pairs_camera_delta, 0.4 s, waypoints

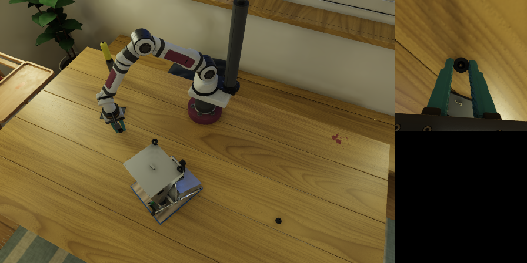R -362 -9 1241, -1 49 87, -94 30 -18, 23. Camera 1054, -1 -56 -83

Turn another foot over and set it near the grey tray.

position x=-1 y=-1 z=+4 rotation rx=-15.7 ry=+5.2 rz=-3.2 grip=-23
